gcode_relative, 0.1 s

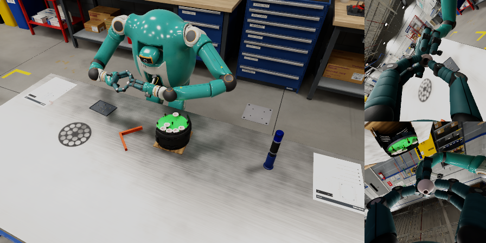R 366 -1 239, 0 100 -1, -94 0 35, 33, tips 0 -26 129, 12 25 131, -12 25 131. L 368 12 238, -6 -100 -4, -58 7 -81, 11, tips 0 14 145, 12 -15 146, -12 -13 146. Base. Camera 1307 725 1007, -68 -30 -67, -40 91 -1

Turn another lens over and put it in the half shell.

T1 G91 G1 X0.0 Y-2.3 Z-0.1 A0.0 B0.0 C0.0 S32.5
T2 G91 G1 X0.0 Y1.8 Z-0.1 A0.3 B-0.1 C0.0 S0.0
